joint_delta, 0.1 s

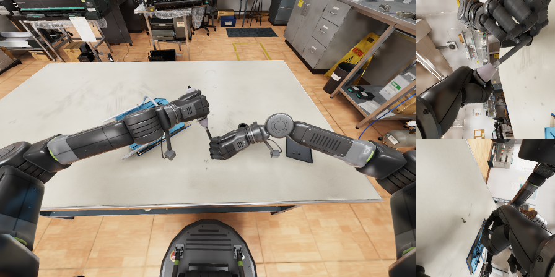R joints 74 49 -77 114 116 -42 -118, 432 -14 825, 50 63 -59, -79 62 0, 0, tips 19 40 105, 19 55 107, 6 44 71, -10 41 61, -22 40 57. L joints 74 44 -70 126 20 -44 -4, 538 33 926, 88 -7 -48, -5 97 -24, 0, tips 36 -63 103, 20 -35 72, 5 -34 71, -9 -30 66, -21 -29 65. Torso joints 180. Base. Camera 157 1 1252, 59 1 -81, 1 -100 0

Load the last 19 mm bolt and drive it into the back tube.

R500500499500500499500500t499496501i500503501m500500502r500500501l500500502 L509497508514494461506500t498498499i501490483m501489485r499486489l499488482 B500500500
